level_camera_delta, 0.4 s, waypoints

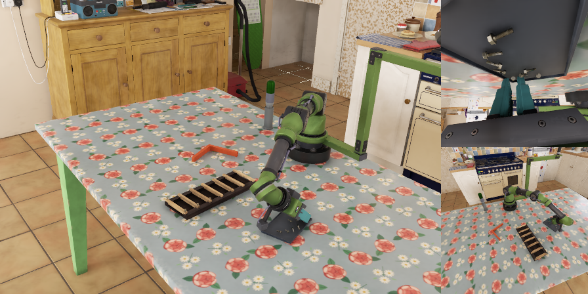R 266 791 1172, 63 67 40, -61 11 78, 13. Camera 814, 1 43 90, 100 -2 0

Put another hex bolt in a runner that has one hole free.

R499498500500500500487
